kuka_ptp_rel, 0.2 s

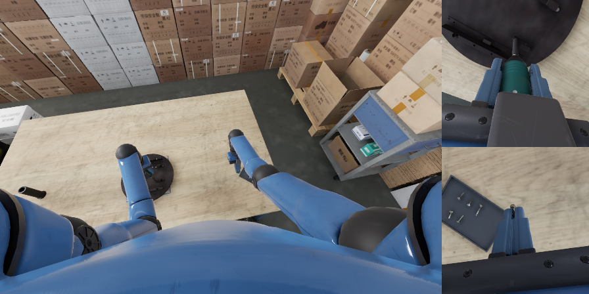R joints -15 30 38 2 -94 3, 458 -105 98, -43 -8 -90, -20 98 1, 2. L joints 24 4 93 0 -97 6, 426 374 167, 0 0 -100, 50 -87 0, 36. Torso joints 844. Base. Camera 96 -2 993, 50 -1 -87, -2 -100 0

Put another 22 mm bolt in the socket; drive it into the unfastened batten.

R: PTP_REL {A1 2.32, A2 3.39, A3 -7.51, A4 8.28, A5 2.40, A6 13.97}
R: GRIP(0.5)
L: GRIP(26.6)
